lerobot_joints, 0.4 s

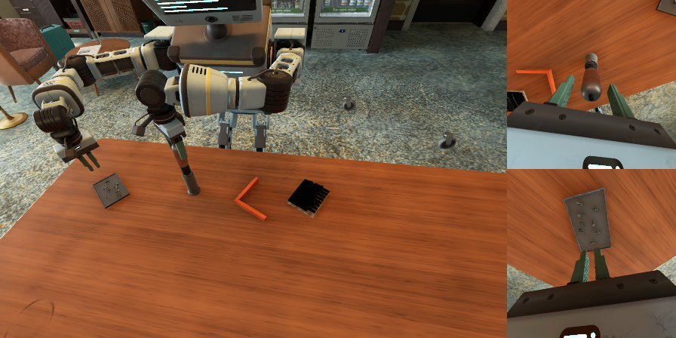R joints 124 64 -93 94 -89 89 -23, 526 -413 116, -1 0 -100, 79 -62 -1, 12. L joints 129 0 -83 75 -84 99 37, 505 -64 216, 0 0 -100, -62 -78 0, 62. Torso joints 350. Base. Camera 995 290 717, -65 -15 -74, -17 98 -5
{"right_j1.pos": 123.9, "right_j2.pos": 64.3, "right_j3.pos": -93.4, "right_j4.pos": 93.8, "right_j5.pos": -88.5, "right_j6.pos": 89.5, "right_j7.pos": -22.6, "right_grip.pos": 11, "left_j1.pos": 129.3, "left_j2.pos": -0.1, "left_j3.pos": -82.7, "left_j4.pos": 74.9, "left_j5.pos": -83.9, "left_j6.pos": 99.2, "left_j7.pos": 37.2, "left_grip.pos": 57, "t1.pos": 349.8, "forward.pos": 0.0, "left.pos": 0.0, "turn_left.pos": 0.0}

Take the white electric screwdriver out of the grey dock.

{"right_j1.pos": 122.1, "right_j2.pos": 64.3, "right_j3.pos": -93.7, "right_j4.pos": 93.6, "right_j5.pos": -89.8, "right_j6.pos": 87.0, "right_j7.pos": -22.8, "right_grip.pos": 11, "left_j1.pos": 126.6, "left_j2.pos": 0.5, "left_j3.pos": -83.5, "left_j4.pos": 76.5, "left_j5.pos": -86.2, "left_j6.pos": 97.5, "left_j7.pos": 13.7, "left_grip.pos": 57, "t1.pos": 349.8, "forward.pos": 0.0, "left.pos": 0.1, "turn_left.pos": 0.0}
